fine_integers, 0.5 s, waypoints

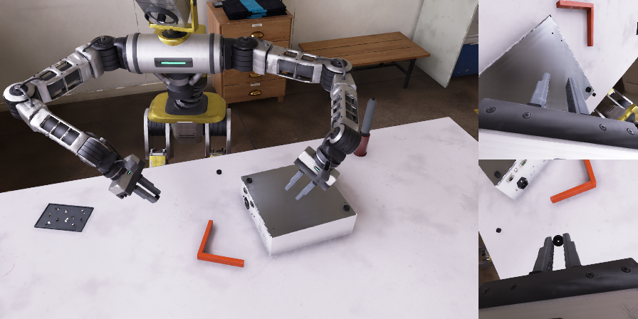R 449 -37 882, 0 65 -76, 96 -21 -18, 17. L 464 358 917, 3 -53 -85, -50 -74 45, 29. Base. Camera 1261 209 1710, -76 0 -65, -1 100 0
44926,-3743,88175,-20101,-15203,-5560,1716,46382,35845,91728,25104,-6688,2286,2861,0,0,0

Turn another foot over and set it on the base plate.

46624,4804,97139,-13167,-12617,-11235,925,46715,23553,94726,19051,-10445,6262,2861,-7,7,5
